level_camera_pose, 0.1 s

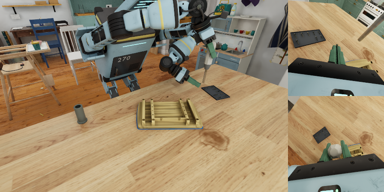R 301 213 665, 50 87 -4, -9 0 -100, 30. L 288 401 722, 82 43 -37, -36 -11 -93, 2. Base. Camera 506, -1 55 84, 100 1 0
R575553416550587496491500400030 L572600431582543463464489407002 B500500500

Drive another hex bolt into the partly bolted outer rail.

R575552416550586496491500400000 L568598428585530457457492410000
